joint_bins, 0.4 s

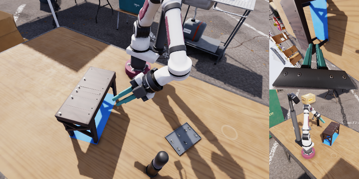R joints -40 32 95 -72 86 37, 408 120 214, 34 -63 -70, 10 76 -64, 12. Camera 645 293 619, -59 -28 -76, -49 87 7

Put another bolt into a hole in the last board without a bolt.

117 152 93 166 126 216 38
